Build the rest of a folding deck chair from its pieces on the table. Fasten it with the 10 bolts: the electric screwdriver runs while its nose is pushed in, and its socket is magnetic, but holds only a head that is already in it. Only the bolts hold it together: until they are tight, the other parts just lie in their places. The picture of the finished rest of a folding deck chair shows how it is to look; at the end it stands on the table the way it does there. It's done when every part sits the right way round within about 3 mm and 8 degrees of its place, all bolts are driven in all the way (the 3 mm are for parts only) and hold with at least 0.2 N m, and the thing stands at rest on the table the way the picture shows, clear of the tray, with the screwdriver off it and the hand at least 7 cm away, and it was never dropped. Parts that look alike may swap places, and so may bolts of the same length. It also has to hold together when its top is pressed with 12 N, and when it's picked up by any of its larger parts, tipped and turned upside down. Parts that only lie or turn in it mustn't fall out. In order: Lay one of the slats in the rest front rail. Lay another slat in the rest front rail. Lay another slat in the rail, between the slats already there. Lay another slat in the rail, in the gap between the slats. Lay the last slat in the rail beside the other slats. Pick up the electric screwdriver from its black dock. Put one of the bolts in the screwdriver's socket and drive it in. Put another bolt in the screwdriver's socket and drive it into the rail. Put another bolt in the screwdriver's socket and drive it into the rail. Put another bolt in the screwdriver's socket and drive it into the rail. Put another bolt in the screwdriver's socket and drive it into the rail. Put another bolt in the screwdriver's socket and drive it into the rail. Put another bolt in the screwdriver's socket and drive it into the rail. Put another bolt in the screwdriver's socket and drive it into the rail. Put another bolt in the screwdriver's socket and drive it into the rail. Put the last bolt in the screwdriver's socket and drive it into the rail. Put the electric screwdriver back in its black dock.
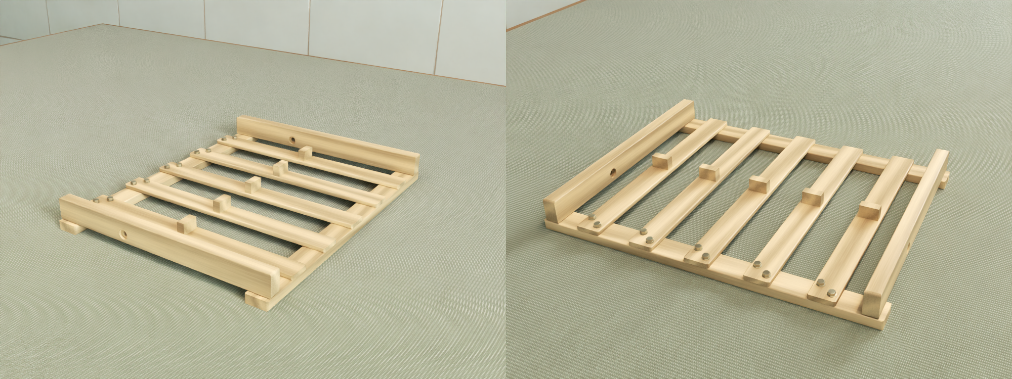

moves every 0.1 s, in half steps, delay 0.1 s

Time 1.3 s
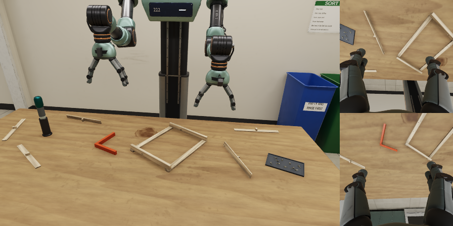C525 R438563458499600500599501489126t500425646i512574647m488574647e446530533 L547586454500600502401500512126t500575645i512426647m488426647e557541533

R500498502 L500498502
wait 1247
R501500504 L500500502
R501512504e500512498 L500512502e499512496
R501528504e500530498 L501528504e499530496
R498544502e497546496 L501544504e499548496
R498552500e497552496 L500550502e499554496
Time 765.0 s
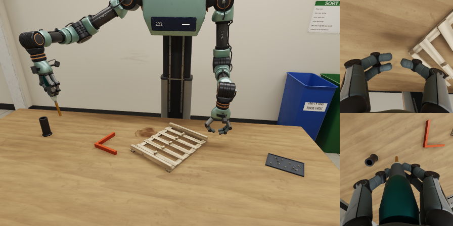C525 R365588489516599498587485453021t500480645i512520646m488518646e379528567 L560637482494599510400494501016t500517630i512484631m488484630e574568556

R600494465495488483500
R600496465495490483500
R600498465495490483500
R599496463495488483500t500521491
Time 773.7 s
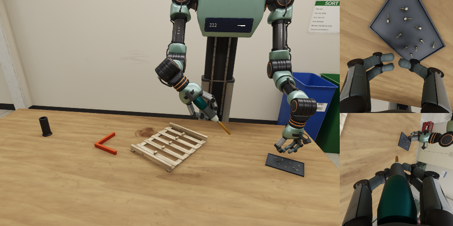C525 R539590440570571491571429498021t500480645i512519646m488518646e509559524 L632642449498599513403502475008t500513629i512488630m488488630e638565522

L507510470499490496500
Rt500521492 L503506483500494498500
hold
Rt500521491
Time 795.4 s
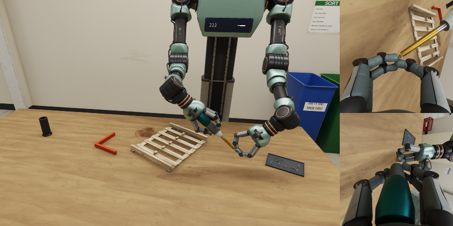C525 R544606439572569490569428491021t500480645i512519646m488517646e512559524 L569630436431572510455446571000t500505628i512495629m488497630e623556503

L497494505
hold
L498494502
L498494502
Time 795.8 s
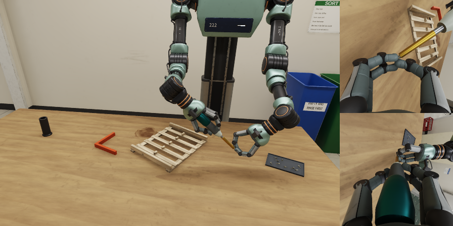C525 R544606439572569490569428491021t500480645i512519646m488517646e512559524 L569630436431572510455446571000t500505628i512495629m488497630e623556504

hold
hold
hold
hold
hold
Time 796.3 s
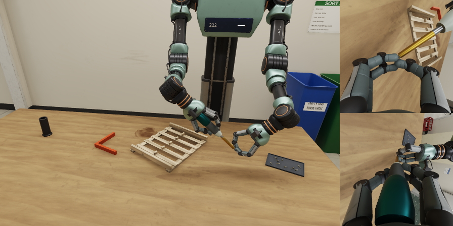C525 R544606439572569490569428491021t500480645i512519646m488517646e512559524 L569629436431572510455446571000t500505628i512495630m488497630e623556504

hold
hold
hold
hold
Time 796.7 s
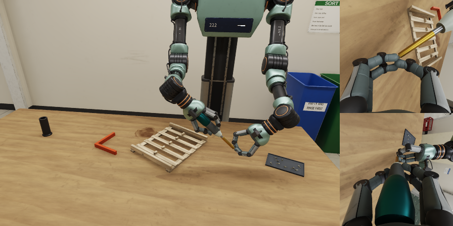C525 R544606439572569490569428491021t500480645i512519646m488517646e512559524 L569629436431571510455446571000t500505628i512495630m488497630e623556504

hold
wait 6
L498498502
L496498503
hold
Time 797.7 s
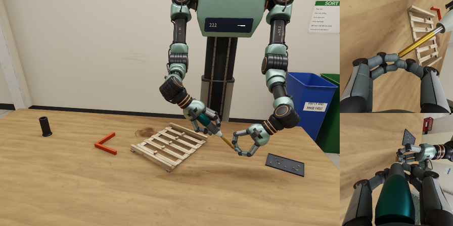C525 R544606439572569490569428491021t500480645i512519646m488517646e512559524 L569630436431571510455446571000t500505628i512495630m488497630e623556504

L498498502
L499500504
L501498504
hold
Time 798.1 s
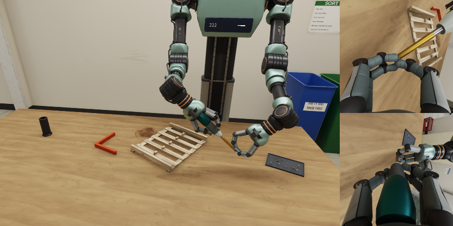C525 R544606439571569490569428491021t500480645i512519646m488517646e512559524 L568630436431571510455446571000t500505628i512495630m488497630e622556503

L502494502
hold
L500496500
L498498500
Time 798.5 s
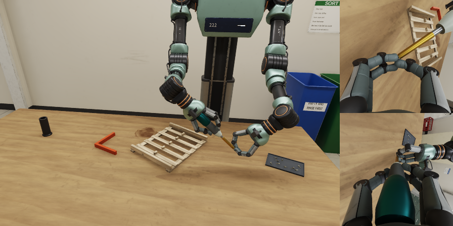C525 R544606439571569490569428491021t500480645i512519646m488517646e512559524 L568629436431571510455446571000t500505628i512495630m488497630e622556504

L498500502
L499498504
L499496506
hold
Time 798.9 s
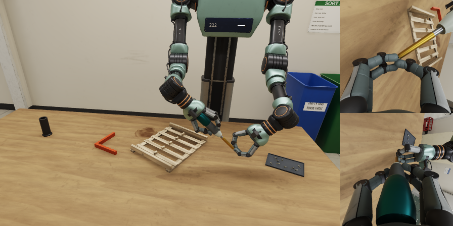C525 R544606438571569490569428491021t500480645i512519646m488517646e512559524 L568630436431571510455446571000t500505628i512495630m488497630e622556503

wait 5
L500496502
hold
hold
L498496502
hold
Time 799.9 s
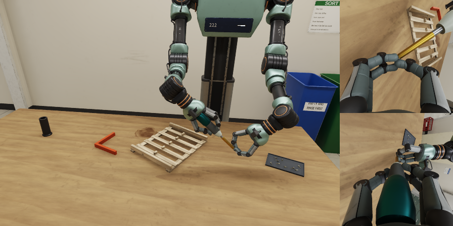C525 R544606439571569490569428491021t500480645i512519646m488517646e512559524 L568630436431571510455446571000t500505628i512495630m488497630e622556504

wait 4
Lt500499500
L502498502
L504500501
L506502501
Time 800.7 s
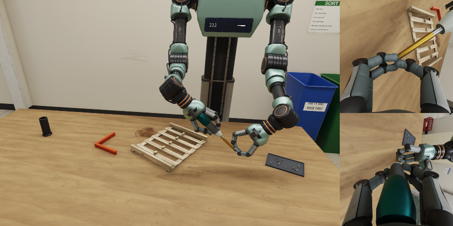C525 R544606439571569490569428491021t500480645i512519646m488517646e512559524 L568629436431571510455446571000t500505628i512495630m488497630e622556504

L509502503
hold
L506502509t500498499
L504500510
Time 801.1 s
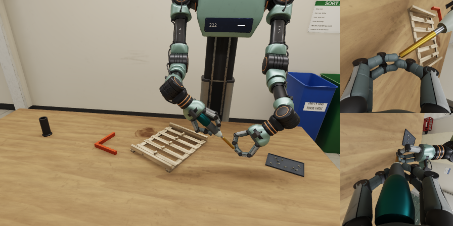C525 R544607439572569490569428491021t500480645i512519646m488517646e512559524 L569630436431571510455446571000t500505629i512495630m488497630e623556503

hold
hold
hold
hold
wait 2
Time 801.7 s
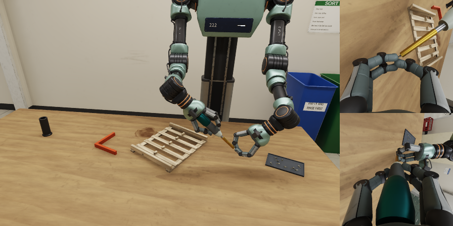C525 R544606439572569490569428491021t500480645i512519646m488517646e512559524 L569630436431571510455446571000t500505628i512495630m488497630e623556504

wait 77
Lt500500499i500500499m500501499
Lt500504500i500497500m500497500
Lt500508501i500494501m500492501
Lt500508501i500493501m500492500
hold
Lm500497500
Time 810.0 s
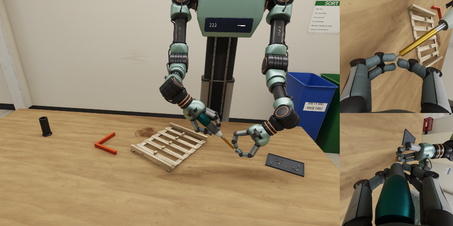C525 R544606439572569490569428491021t500480645i512519646m488517646e512559524 L569630436431571510455446571004t500511629i512490630m488491630e623556504

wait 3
L503496504
R498494502 L511490502498502500500
R496492503 L520486501496504499500
R487488504500500502500 L538486500491508493500
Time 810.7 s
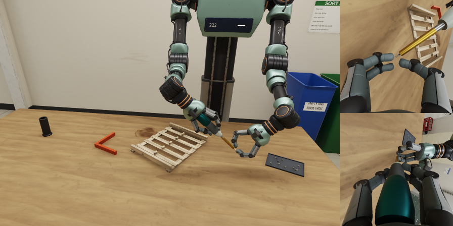C525 R544606439572569490569428491021t500480645i512519646m488517646e512559524 L570630436431572510455446572009t500514629i512487631m488488630e623557505

R475484508501500504500 L557490499482514487500
R458482517500500510500 L575498498472524478500
R441480524501498516500 L589510500463534472500
R424484531501498520500 L597516498460542468500
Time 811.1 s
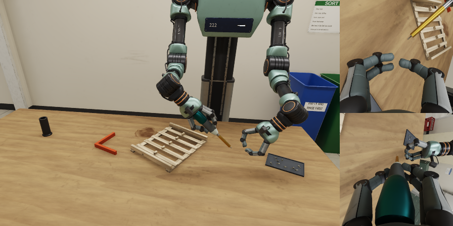C525 R540605439570571490570429490021t500480645i512519646m488517646e509560525 L579628436436577509458456579009t500514629i512487631m488488630e628559508

R413486536502498526500 L601522498460546464500
R405492542503498530500 L603522496461548462500
R403492542503498532500 L603524497465550459500
R403496542503498532500 L601524498471552458500
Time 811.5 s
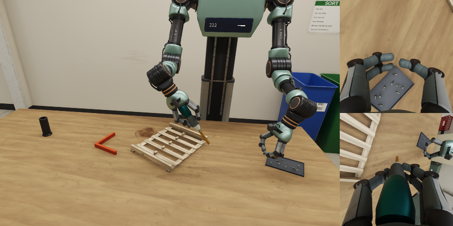C525 R521602447556583492582444491021t500480645i512519646m488517646e501561530 L602633435461592500482493598009t500514629i512487631m488488630e633562514

R403498542503498532500 L601526496475554455500
R403500542503498532500t500522490 L600524494477554455500
R403502542503498532500 L599524498480554455500
R405504542503498532500 L587524500487548460500
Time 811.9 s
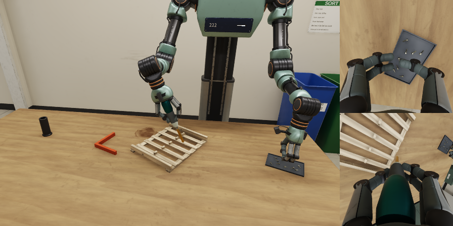C525 R503602454538592494592461491021t500480645i512519646m488517646e492561536 L620638433486599492516511598009t500514629i512487631m488488630e637563517

R404508544505498534500i500482493 L577522500490540463500
R409508541505498532500 L553516500494528475500
R411512541503498532500 L533512501497518484500
R421516537503498528500 L516506499499508492500
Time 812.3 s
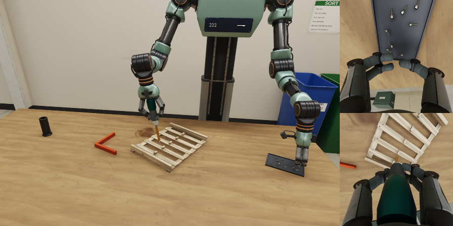C525 R481604463515599498599485491021t500480645i512519646m488517646e484560543 L638644433510598484551509586009t500514629i512487631m488488630e640564519

R440520528502500522500
R460522519502500514500
R480522511501500508500
R493516507
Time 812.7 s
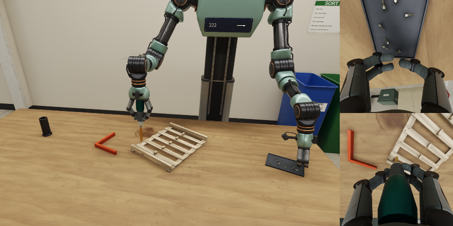C525 R467609469499600499600501492021t500480645i512519646m488517646e479559548 L640645433513598483554508584009t500514629i512487631m488488630e640564519

R499508504
R502502502
R502498502
hold
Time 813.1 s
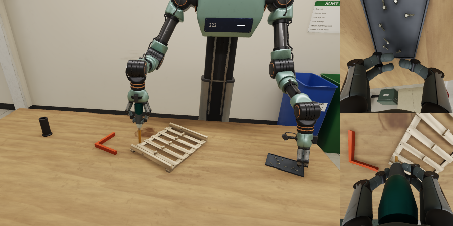C525 R466612470497600500600503492021t500480645i512519646m488517646e480559549 L640645433513598483554508584009t500514629i512487631m488488630e640564519

Rt500522491
hold
hold
hold
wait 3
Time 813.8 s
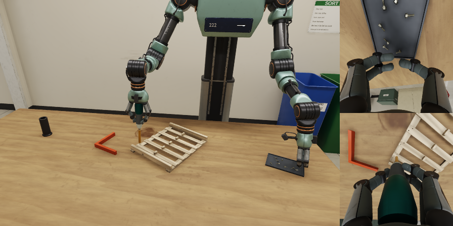C525 R466612470497600500600503492021t500480645i512519646m488517646e480559549 L640645433513598483554508584009t500514629i512487631m488488630e640564519

hold
hold
hold
hold
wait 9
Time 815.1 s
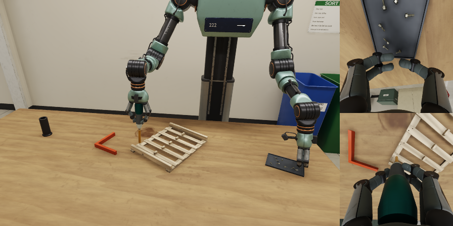C525 R466612470497600500600503492021t500480645i512519646m488517646e480559549 L640645433513598483554508584009t500514629i512487631m488488630e640564519

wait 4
Ri500482492
hold
hold
Rm500485494
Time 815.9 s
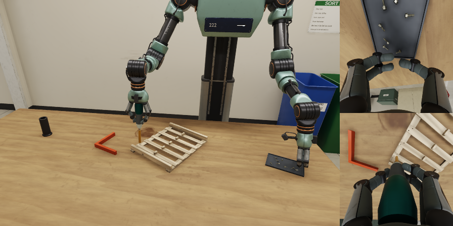C525 R466612470497600500600503492021t500480645i512519646m488517646e480559549 L640645433513598483554508584009t500514629i512487631m488488630e640564519

hold
hold
hold
hold
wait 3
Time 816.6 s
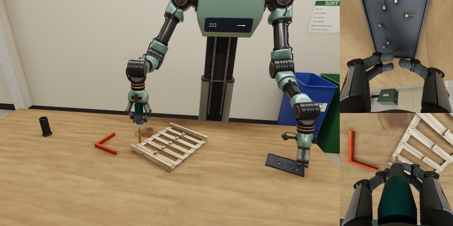C525 R466612470497600500600503492021t500480645i512519646m488517646e480559549 L640645433513598483554508584009t500514629i512487631m488488630e640564519

hold
hold
hold
hold
hold
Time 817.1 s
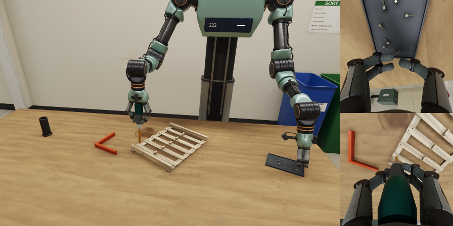C525 R466612470497600500600503492021t500480645i512519646m488517646e480559549 L640645433513598483554508584009t500514629i512487631m488488630e640564519

hold
Rt500521491
hold
hold
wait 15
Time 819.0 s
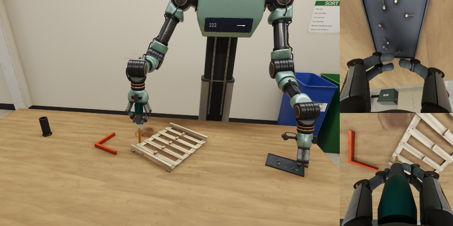C525 R466612470497600500600503492021t500480645i512519646m488517646e480559549 L640645433513598483554508584009t500514629i512487631m488488630e640564519

hold
hold
hold
hold
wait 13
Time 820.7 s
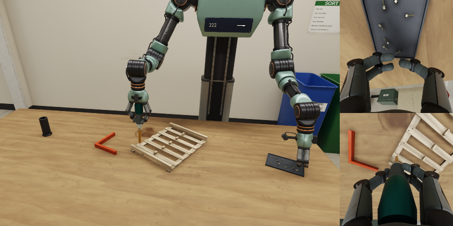C525 R466612470497600500600503492021t500480645i512519646m488517646e480559549 L640645433513598483554508584009t500514629i512487631m488488630e640564519

hold
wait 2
R503498506 L500504502
R504502510 L502512502500502500500
R504502512 L502518502
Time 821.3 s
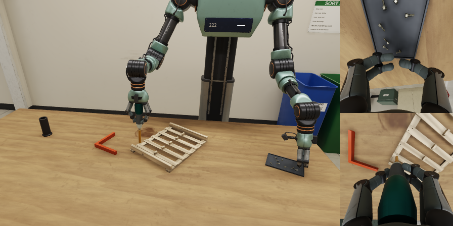C525 R466612470497600500600503492021t500480645i512519646m488517646e480559549 L640645433513598483554508584009t500514629i512487631m488488630e640564519

R503500508 L502520502
R503500506 L500516502498502500500
L500508502
L502502502
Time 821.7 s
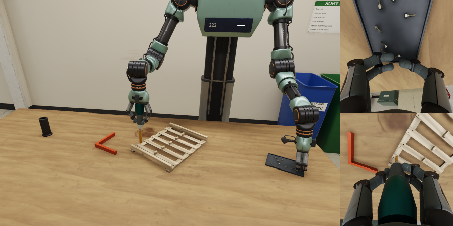C525 R466613471497600499600503492021t500480645i512519646m488517646e480559550 L641649433512598483555508583009t500514629i512487631m488488630e639563517

R500498502
hold
R498496500m500484494 L500498502
R500496500
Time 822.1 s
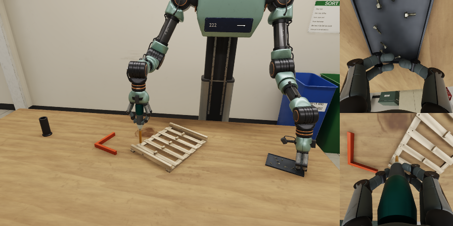C525 R466614471497600500600503492021t500480645i512519646m488517646e480559550 L641649433512598482555508583009t500514629i512487631m488488630e639563517

hold
R504498501i500482493
hold
R505498503
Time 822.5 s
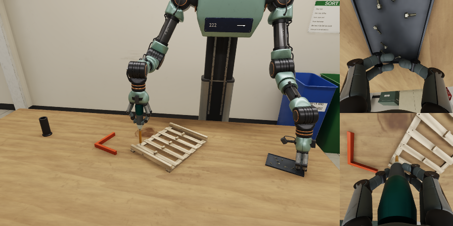C525 R466614471497600500600503492021t500480645i512519646m488517646e480559550 L640649433512598482555508583009t500514629i512487631m488488630e639563518

R501498506
hold
R498498502
R500500500
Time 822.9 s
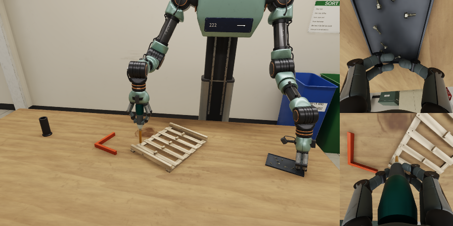C525 R466614471497600500600503492021t500480645i512519646m488517646e480560551 L640649433512598482555508583009t500514629i512487631m488488630e639563518

R500502500
R502502502
hold
hold
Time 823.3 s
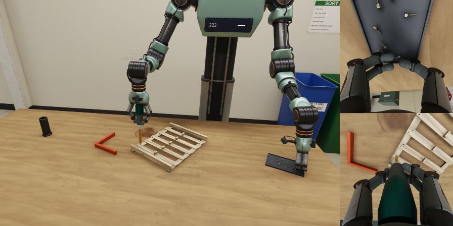C525 R466614471497600499600503492021t500480645i512519646m488517646e480560550 L641649433512598482555508583009t500514629i512487631m488488630e639563517

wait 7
R500500502
R500496502
R500492502
R500492502
R502490500
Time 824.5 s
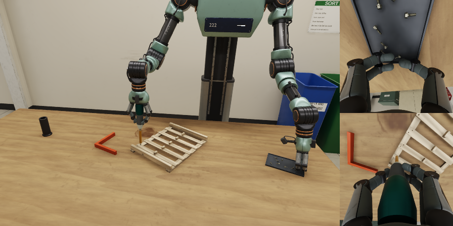C525 R466614471497600500600503492021t500480645i512519646m488517646e480560550 L640649433512598482555508583009t500514629i512487631m488488630e639563517

R502492498
R501492496
hold
hold
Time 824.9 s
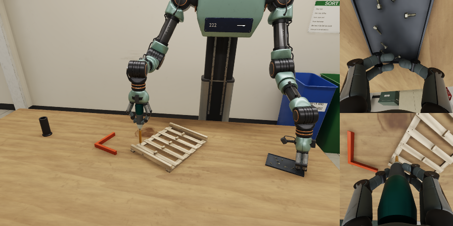C525 R466613470497600500600503492021t500480645i512519646m488517646e480559549 L640649433512598482555508583009t500514629i512487631m488488630e639563518

hold
hold
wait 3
Rm500484493
hold
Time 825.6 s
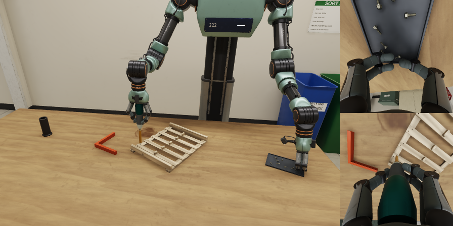C525 R466613470497600500600503492021t500480645i512519646m488517646e480559549 L640649433512598482555508583009t500514629i512487631m488488630e639563518

hold
hold
hold
hold
hold
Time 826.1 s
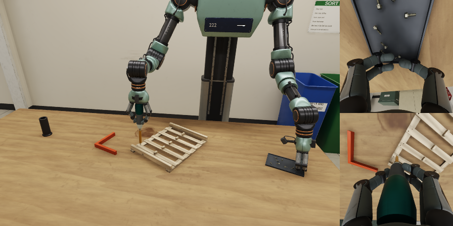C525 R466613470497600500600503492021t500480645i512519646m488517646e480559549 L640649433512598482555508583009t500514629i512487631m488488630e639563518

hold
hold
hold
hold
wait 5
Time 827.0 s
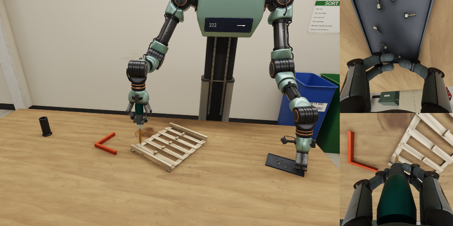C525 R466613470497600500600503492021t500480645i512519646m488517646e480559549 L640649433512598482555508583009t500514629i512487631m488488630e639563518

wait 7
R500496502
R501496504
R499496506
R499498506
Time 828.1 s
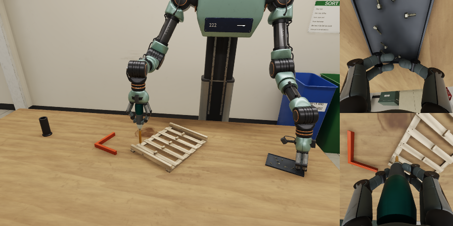C525 R466613470497600500600503492021t500480645i512519646m488517646e480559549 L640649433512598482555508583009t500514629i512487631m488488630e639563518

hold
R501500504
hold
R503498504
